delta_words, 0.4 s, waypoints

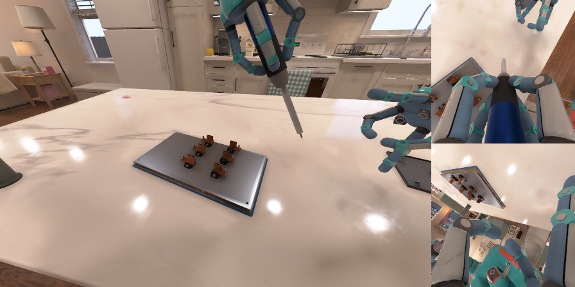R 287 140 218, -80 59 -10, 7 -7 -100, 12, tips 0 -13 111, 92 0 112, 0 13 111, -94 0 110. L 90 20 262, 52 84 -16, 81 -54 -22, 23, tips 0 19 121, 17 0 122, 0 -17 121, -19 0 122. Base. Camera 262, 0 56 83, 100 0 0

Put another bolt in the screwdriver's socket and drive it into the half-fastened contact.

R right 40 down 10 away 10 tipnear 26 cw 23 tipright 12 close 1t500500500i504500496m500501499r497500497 L left 50 down 20 tipaway 18 cw 31 tipleft 14 close 15t500472480i461498467m500539465r540498467 B500500500
